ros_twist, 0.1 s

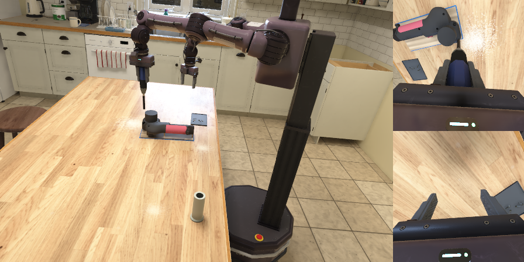R 583 -226 139, 1 0 -100, -95 30 -1, 84. L 658 193 273, -3 -6 -100, 100 8 -4, 32. Base. Camera -25 1327 725, 28 -83 -48, -93 -36 9

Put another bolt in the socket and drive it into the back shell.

right_twist: {linear: {x: -0.103, y: 0.136, z: -0.049}, angular: {x: 0.01, y: 0.01, z: -0.56}}
right_gripper: {position: 0.068}
left_twist: {linear: {x: 0.000, y: 0.000, z: 0.000}, angular: {x: 0.00, y: 0.00, z: 0.00}}
left_gripper: {position: 0.000}
cmd_vel: {linear: {x: 0.000, y: 0.000}, angular: {z: 0.00}}
